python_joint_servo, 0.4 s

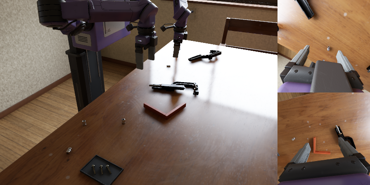R joints 130 56 59 117 -38 -101 85, 440 -220 182, 0 0 -100, 0 100 0, 94. L joints 128 32 46 111 -37 -83 104, 432 155 98, -12 10 -99, 35 -93 -13, 94. Torso joints 654. Camera 874 -1033 600, -43 73 -53, 87 50 -1
right.servo_j([2.277, 0.978, 1.022, 2.040, -0.666, -1.760, 1.480])
right.gripper.move(0.094)
left.servo_j([2.239, 0.562, 0.804, 1.945, -0.651, -1.441, 1.810])
left.gripper.move(0.094)
torso.move(0.654)

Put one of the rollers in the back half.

right.servo_j([2.275, 0.977, 1.022, 2.038, -0.667, -1.759, 1.479])
left.servo_j([2.160, 0.703, 0.922, 2.117, -0.908, -1.369, 2.050])
